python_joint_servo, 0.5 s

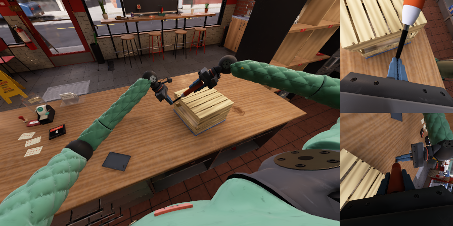R joints 34 82 -37 122 -72 53 -128, 644 -380 1103, 29 65 -70, 29 64 71, 30. L joints 53 6 -57 90 76 -88 134, 699 -262 987, -25 -52 -82, -91 43 0, 2. Torso joints 763. Base. Head -21 46. Camera 138 -37 1522, 64 -25 -73, -36 -93 0
right.servo_j([0.591, 1.435, -0.639, 2.129, -1.248, 0.919, -2.228])
right.gripper.move(0.030)
left.servo_j([0.921, 0.103, -1.003, 1.565, 1.318, -1.528, 2.337])
left.gripper.move(0.002)
torso.move(0.763)
base.move(0.000, 0.000, 0.000)
head.move(-0.371, 0.802)

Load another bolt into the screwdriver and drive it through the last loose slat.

right.servo_j([0.591, 1.427, -0.641, 2.126, -1.250, 0.923, -2.222])
right.gripper.move(0.021)
left.servo_j([0.921, 0.113, -1.006, 1.569, 1.331, -1.515, 2.331])
left.gripper.move(0.000)
